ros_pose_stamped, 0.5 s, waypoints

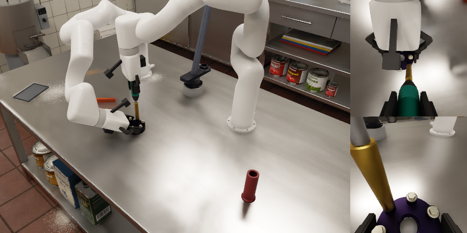R 404 14 23, -80 30 -51, 35 94 0, 83. L 372 -3 194, -3 2 -100, -34 -94 -1, 32. Camera 1080 887 861, -59 -55 -59, -68 73 0
right_pose: {position: {x: 0.4044, y: 0.0135, z: 0.0228}, orientation: {x: -0.157, y: -0.856, z: -0.087, w: 0.485}}
right_gripper: {position: 0.0835}
left_pose: {position: {x: 0.3723, y: -0.0030, z: 0.1941}, orientation: {x: -0.985, y: 0.171, z: 0.018, w: 0.008}}
left_gripper: {position: 0.0324}

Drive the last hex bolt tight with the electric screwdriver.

right_pose: {position: {x: 0.4037, y: 0.0142, z: 0.0209}, orientation: {x: -0.156, y: -0.856, z: -0.088, w: 0.484}}
right_gripper: {position: 0.0790}
left_pose: {position: {x: 0.3746, y: -0.0050, z: 0.2183}, orientation: {x: -0.985, y: 0.171, z: 0.020, w: 0.008}}
left_gripper: {position: 0.0000}
